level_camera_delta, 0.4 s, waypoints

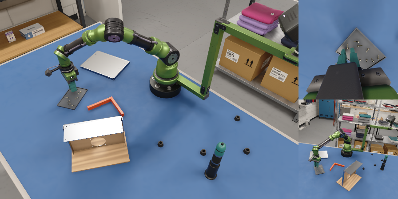R -389 888 927, 0 100 0, 57 0 -82, 15. Camera 913, 0 72 69, 100 -1 0

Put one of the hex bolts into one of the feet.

R500507500500498501500
